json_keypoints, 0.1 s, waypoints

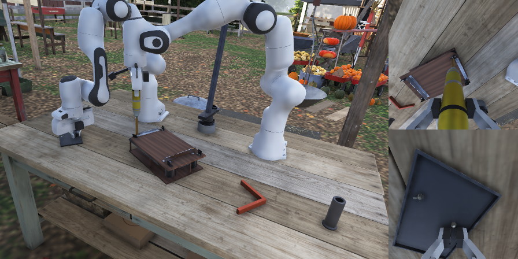R 469 -492 17, 0 0 -100, -99 15 0, 7. L 405 -169 291, 0 2 -100, -75 -66 -1, 34. Camera 1263 511 648, -82 -38 -43, -45 89 8
{"right": {"points": [468.7, -491.4, 136.7, 482.1, -493.5, 16.7, 455.4, -489.5, 16.7]}, "left": {"points": [404.8, -170.9, 410.9, 384.3, -186.6, 290.7, 424.8, -151.3, 291.2]}}

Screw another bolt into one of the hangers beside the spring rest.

{"right": {"points": [468.8, -492.0, 136.3, 478.8, -493.5, 16.3, 459.0, -490.8, 16.3]}, "left": {"points": [405.6, -170.8, 409.9, 397.1, -175.6, 289.9, 412.1, -162.3, 290.0]}}
